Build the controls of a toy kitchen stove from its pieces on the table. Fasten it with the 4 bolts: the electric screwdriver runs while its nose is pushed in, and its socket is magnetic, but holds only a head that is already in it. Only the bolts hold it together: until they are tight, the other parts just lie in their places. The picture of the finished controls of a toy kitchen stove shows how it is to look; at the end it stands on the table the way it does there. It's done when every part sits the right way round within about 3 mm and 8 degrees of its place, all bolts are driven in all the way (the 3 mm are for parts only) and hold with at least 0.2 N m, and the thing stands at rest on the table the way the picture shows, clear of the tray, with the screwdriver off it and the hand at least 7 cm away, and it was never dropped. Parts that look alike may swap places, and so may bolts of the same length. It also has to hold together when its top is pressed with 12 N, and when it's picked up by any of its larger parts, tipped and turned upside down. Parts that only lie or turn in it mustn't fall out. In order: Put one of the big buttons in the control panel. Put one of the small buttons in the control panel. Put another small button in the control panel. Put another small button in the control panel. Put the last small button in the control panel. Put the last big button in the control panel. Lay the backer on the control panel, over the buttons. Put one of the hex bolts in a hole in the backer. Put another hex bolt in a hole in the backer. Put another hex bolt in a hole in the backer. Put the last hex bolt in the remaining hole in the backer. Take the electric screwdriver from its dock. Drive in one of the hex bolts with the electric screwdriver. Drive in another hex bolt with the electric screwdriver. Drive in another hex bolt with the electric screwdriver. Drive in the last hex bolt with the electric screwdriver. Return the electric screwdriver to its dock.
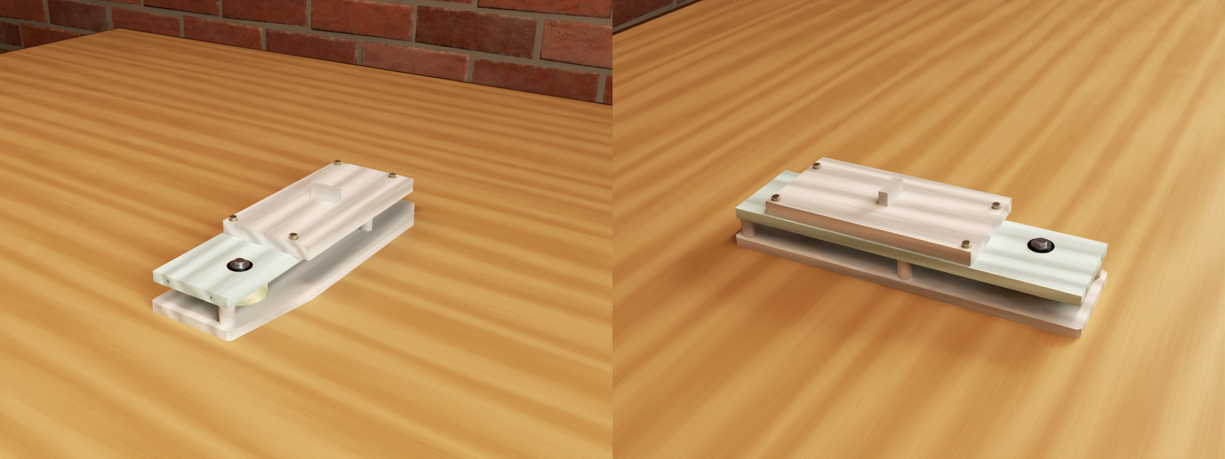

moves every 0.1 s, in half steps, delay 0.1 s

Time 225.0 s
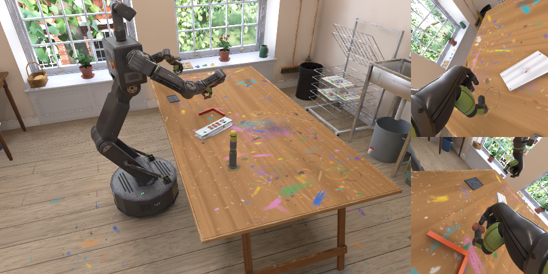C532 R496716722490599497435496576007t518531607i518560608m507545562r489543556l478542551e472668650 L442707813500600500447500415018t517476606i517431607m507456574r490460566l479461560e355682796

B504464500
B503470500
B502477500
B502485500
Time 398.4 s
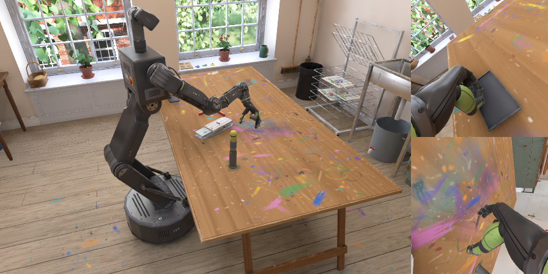C532 R560722639471576442595530492086t515496624i524597625m507598625r490540566l479539559e503674609 L425736770513599503519500402000t518460605i519447607m506456566r490458559l478459553e379703683

L523474475500538500500e423480546
L535474464500548500500e425476551
L546476456500556500500m500500501r500501501l500500501
L553478448498560498500t500499500
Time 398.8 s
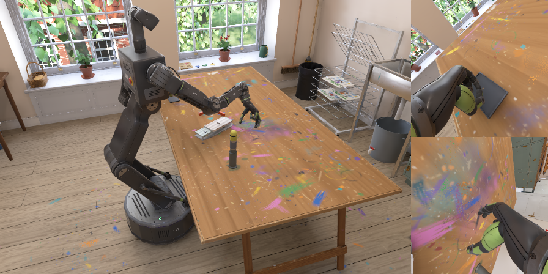C532 R560722639471576442595530492086t515496624i524597625m507598625r490540566l479539559e503674609 L431731764513599499488501401000t518460605i519447607m506456566r490458559l478459553e364699692

L558478441498560498500
L561478437500560498500m500500501
L563480436500560498500
L565482434500560500500
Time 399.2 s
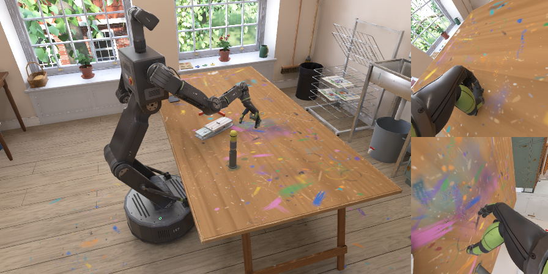C532 R560722639471576442595530492086t515496624i524597625m507598625r490540566l479539559e503674610 L444727751511599493446500416000t518460605i519447607m506456567r490459560l478459554e358696699

L567482432502560502500r500500501
L570482430507560505500
L570482428513558508500l501501501
L568482428519554511500m500500501
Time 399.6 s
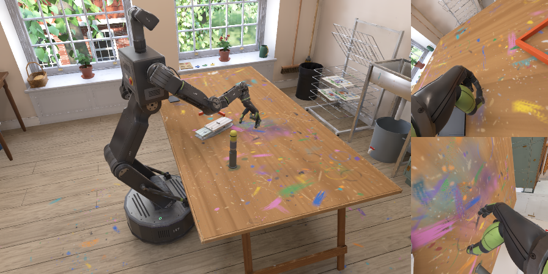C532 R560722639471576442595530492086t515496624i524597625m507598625r490540566l479539559e503674610 L458724737504600493415500447000t518459605i519447607m506456567r490459560l478459554e362694710

L568482428523554509500
L568484428525552507500
L566488428528552506500
L564488430530550504500
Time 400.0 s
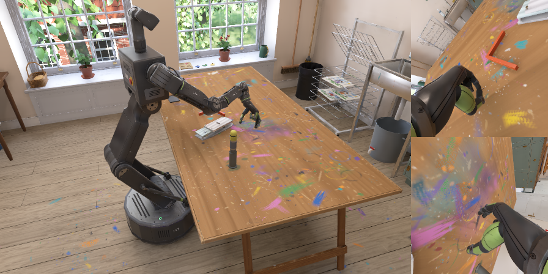C532 R560722639471576442595530492086t515496624i524597625m507598625r490540566l479539559e503674609 L473721722498599511401500484000t518459605i519447607m506456568r490459561l479460555e376695717

L560488429532550500500
L559490431533550496500
L557492431533548492500
L557492431534548490500
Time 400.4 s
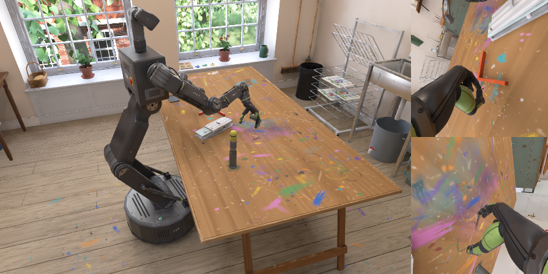C532 R560722639471576442595530492086t515496624i524597625m507598625r490540566l479539559e503674609 L487719708506594535402499521000t518459605i519447607m506456568r490459561l479460555e390696719

L555494433534548488500
L555494435532548484500
L553496436531546480500
L550496438529546478500
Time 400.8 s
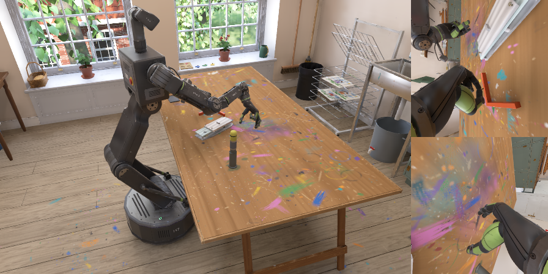C532 R560722639471576442595530492086t515496624i524597625m507598625r490540566l479539559e503674609 L500718694530581551415498553000t518459605i519447607m506456568r490459561l479460555e400696718

L550498440527546475500
L552498442526546473500
L550500442524546471500
L549500446522544469500
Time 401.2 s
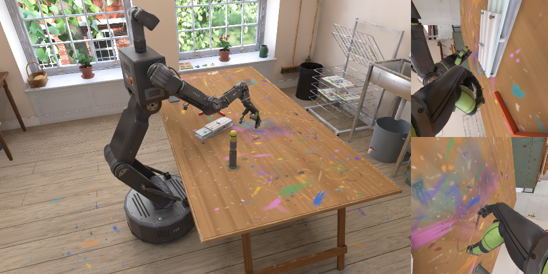C532 R560722639471576442595530492086t515496624i524597625m507598625r490540566l479539559e503674609 L513717681561561551438497578000t518459605i519447607m506456568r490459561l479460555e407694718

L547502450518542468500
L540502455514538472500
L533502464509532477500
L526502473504524482500
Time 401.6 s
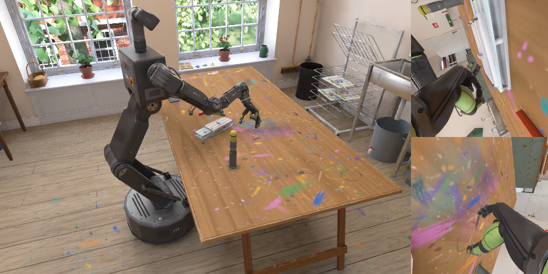C532 R560722639471576442595530492086t515496624i524597625m507598625r490540566l479539559e503674609 L523717670585539536462496593000t518459605i519447607m506456568r490459561l479460555e412692719

L519504480502518488500
L521506479501512492500
L528512469501506496500
L531518466500502498500
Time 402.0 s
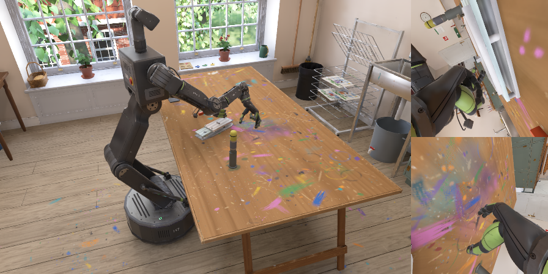C532 R560722639471576442595530492086t515496624i524597625m507598625r490540566l479539559e503674609 L529719665591531526473497596000t518459605i519447607m506456568r490459561l479460555e417691718

L521522475
L510522487
hold
hold
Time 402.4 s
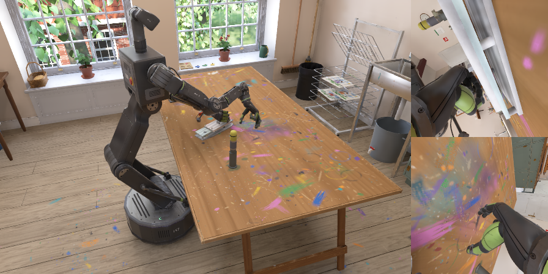C532 R560722639471576442595530492086t515496624i524597625m507598625r490540566l479539559e503674609 L534723660591531526473497596000t518459605i519447607m506456568r490459561l479460555e420693710

hold
L498498500
hold
Lt501499500
Li500501500
hold
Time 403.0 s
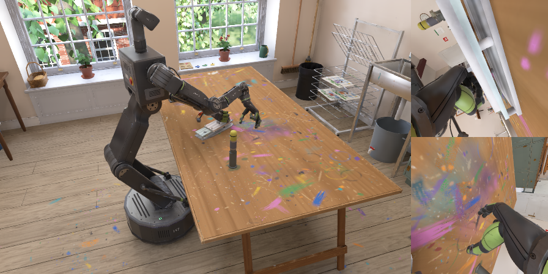C532 R560722639471576442595530492086t515496624i524597625m507598625r490540566l479539559e503674609 L533723660591531526473497596000t518459605i519447607m506456568r490459561l479460555e420693710

hold
Lt500498499
hold
Li500502499
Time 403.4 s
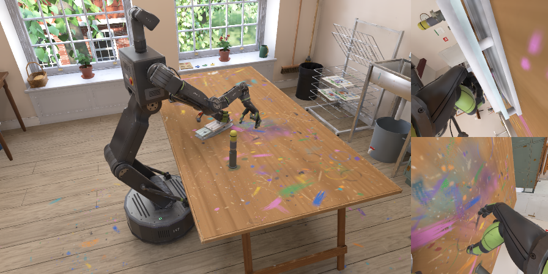C532 R560722639471576442595530492086t515496624i524597625m507598625r490540566l479539559e503674609 L533723660591531526473497596000t518459606i519447608m506456568r490459561l479460555e420693710

Lt499499499
L498498502i500501499
L497502506
Lt500499500m500500501r500500501
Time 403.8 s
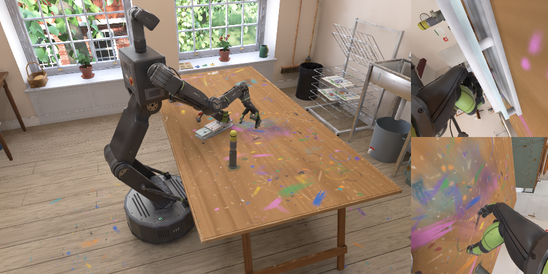C532 R560722639471576442595530492086t515496624i524597625m507598625r490540566l479539559e503674609 L533723660591531526473497596000t518459606i519447607m506456568r490459561l479460555e420693710

L497500504i500501500l500500501
hold
hold
Lm500500501
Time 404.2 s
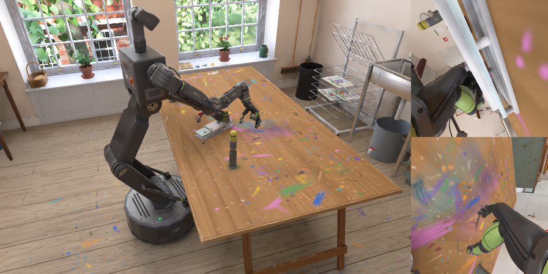C532 R560722639471576442595530492086t515496624i524597625m507598625r490540566l479539559e503674609 L533724661591531526473497596000t518459606i519447608m506456569r490459561l479460556e420693710

hold
hold
hold
Lr500500501
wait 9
L498498498
hold
L496500499
L496500499
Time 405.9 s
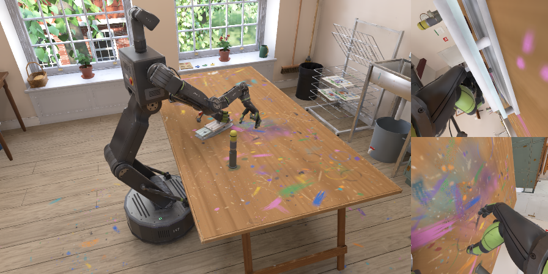C532 R560722639471576442595530492086t515496624i524597625m507598625r490540566l479539559e503674609 L533724661591531526473497596000t518459606i519447608m506456570r490459562l479460556e420693710

hold
hold
L498500500
hold
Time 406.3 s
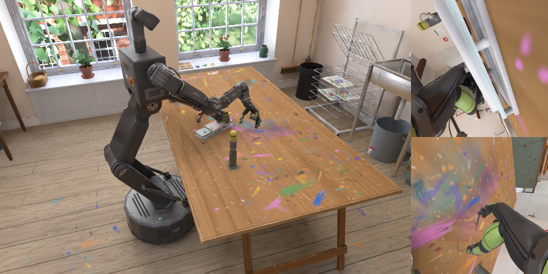C532 R560722639471576442595530492086t515496624i524597625m507598625r490540566l479539559e503674609 L533724661591531526473497596000t518459606i519447608m506456570r490459562l479460556e420693710

L496500499
hold
L496500501
hold
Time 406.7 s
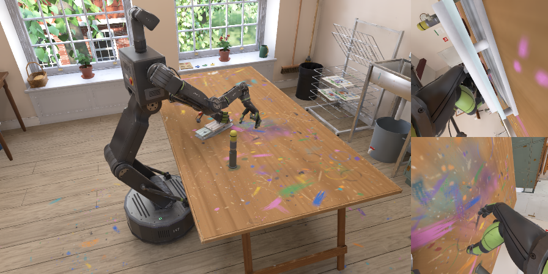C532 R560722639471576442595530492086t515496624i524597625m507598625r490540566l479539559e503674609 L533725660591531526473497596000t518459606i519447608m506456570r490459562l479460556e420693709

hold
hold
hold
hold
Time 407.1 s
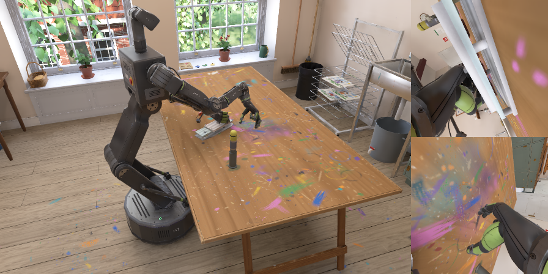C532 R560722639471576442595530492086t515496624i524597625m507598625r490540566l479539559e503674609 L533725661591531526473497596000t518459606i519447608m506456570r490459562l479460556e420693710

hold
hold
hold
hold
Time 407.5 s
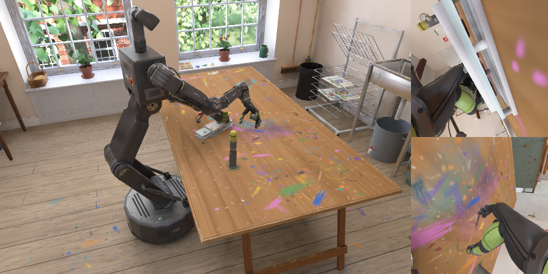C532 R560722639471576442595530492086t515496624i524597625m507598625r490540566l479539559e503674609 L533725661591531526473497596000t518459606i519447608m506456570r490459562l479460556e420693710

hold
hold
hold
hold
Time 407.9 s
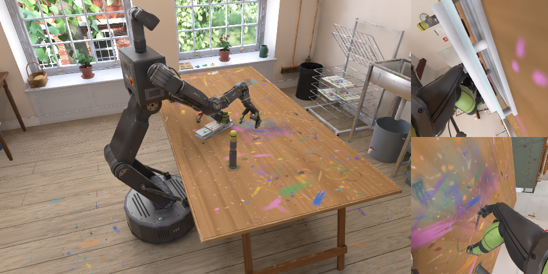C532 R560722639471576442595530492086t515496624i524597625m507598625r490540566l479539559e503674609 L533725661591531526473497596000t518459606i519447608m506456570r490459562l479460556e420693710

hold
hold
hold
hold
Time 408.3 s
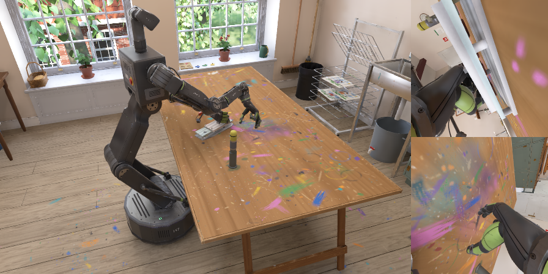C532 R560722639471576442595530492086t515496624i524597625m507598625r490540566l479539559e503674609 L533725661591531526473497596000t518459606i519447608m506456570r490459562l479460556e420693710

hold
L496500499
hold
hold
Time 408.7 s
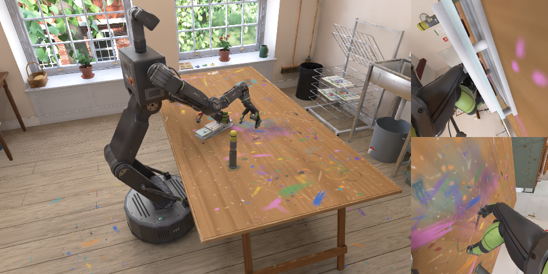C532 R560722639471576442595530492086t515496624i524597625m507598625r490540566l479539559e503674609 L533725661591531526473497596000t518459606i519447608m506456570r490459563l479460556e419693709

hold
Lt500502500i500498500
Lt500504500i500496500
Lt500507500i499493500
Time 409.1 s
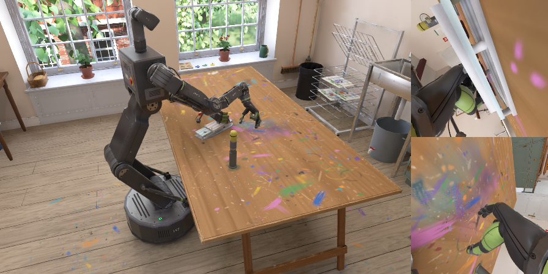C532 R560722639471576442595530492086t515496624i524597625m507598625r490540566l479539559e503674609 L533725661591531526473497596000t518459606i519447608m506456570r490459562l479460556e419693709

Lm500500502r500501502l500500502
Lm500500503r500501503l500501503
Lm500500503
Lm500500502
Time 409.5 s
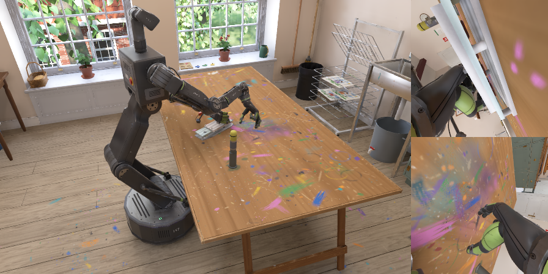C532 R560722639471576442595530492086t515496624i524597625m507598625r490540566l479539559e503674609 L533725661591531526473497596003t518466606i518440608m506456572r490460564l479461558e419693709

Ll500500501
Lm500500501
Lr500500501
hold
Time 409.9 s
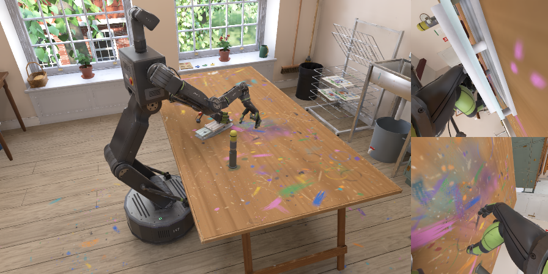C532 R560722639471576442595530492086t515496624i524597625m507598625r490540566l479539559e503674609 L533725661591531526473497596004t518466606i518440608m506456574r490460565l479461559e419693709

hold
hold
hold
hold
